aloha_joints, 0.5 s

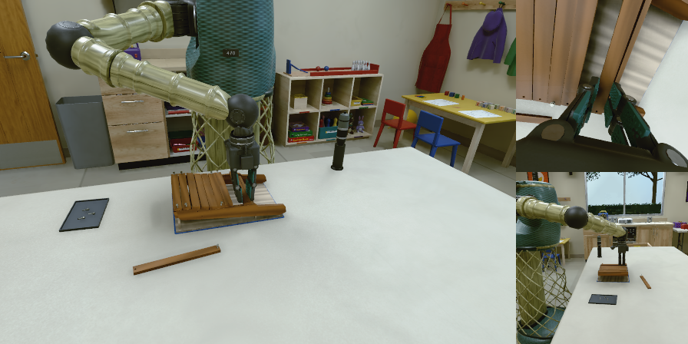R joints 83 25 76 99 82 73 64, 701 32 73, 0 3 -100, -20 98 3, 20. Torso joints 718. Base. Camera 1463 4 517, -89 8 -45, 8 100 2
[1.451, 0.443, 1.327, 1.723, 1.426, 1.272, 1.109, 0.18, 0.718, 0.000, 0.000, 0.000]

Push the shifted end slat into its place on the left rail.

[1.452, 0.446, 1.323, 1.723, 1.425, 1.280, 1.118, 0.00, 0.718, 0.000, 0.000, 0.000]
